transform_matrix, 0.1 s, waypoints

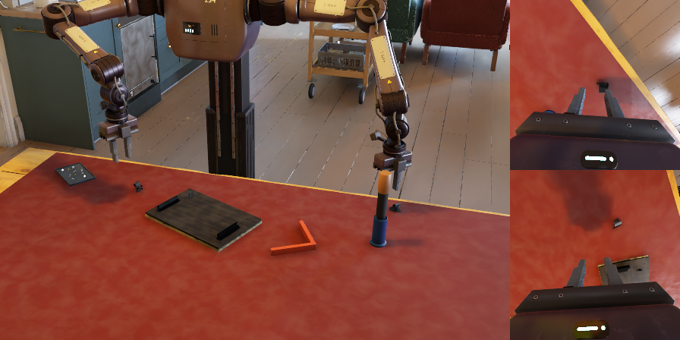R 428 -166 177, 1 0 -100, -87 50 0, 35. L 221 646 84, 0 0 -100, -69 73 0, 36. Base. Camera 1922 746 1007, -85 -27 -46, -30 95 -1
right matrix: -0.501 -0.866 0.006 0.428 -0.866 0.501 0.001 -0.166 -0.004 -0.005 -1.000 0.177; gripper: 0.035
left matrix: -0.726 -0.688 -0.003 0.221 -0.688 0.726 -0.003 0.646 0.004 0.000 -1.000 0.084; gripper: 0.036
base: 0.000 0.000 0.000

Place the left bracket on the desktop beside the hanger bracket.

right matrix: -0.501 -0.866 0.005 0.429 -0.866 0.501 0.013 -0.167 -0.013 0.002 -1.000 0.177; gripper: 0.036
left matrix: -0.693 -0.721 0.003 0.218 -0.721 0.693 0.001 0.672 -0.003 -0.002 -1.000 0.074
